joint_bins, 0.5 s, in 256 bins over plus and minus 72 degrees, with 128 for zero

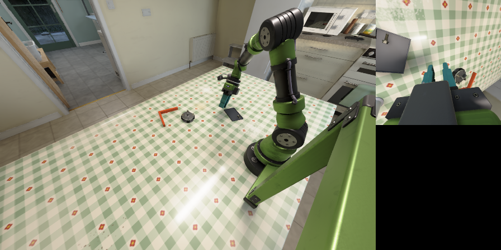R joints -6 29 -44 112 15 87 89, 320 -98 103, -4 45 -89, -8 89 45, 24. Camera 38 445 547, 50 -47 -73, -69 -73 0

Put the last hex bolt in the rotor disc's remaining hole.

127 137 120 119 106 144 148 64
